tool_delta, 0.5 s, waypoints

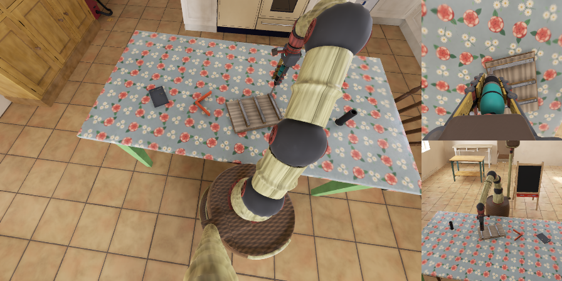R 373 693 679, 0 100 0, 4 0 -100, 34. Base. Camera 1623, 0 92 40, 100 0 0

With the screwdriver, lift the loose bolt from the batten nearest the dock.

R500500499500500500466 B500500500
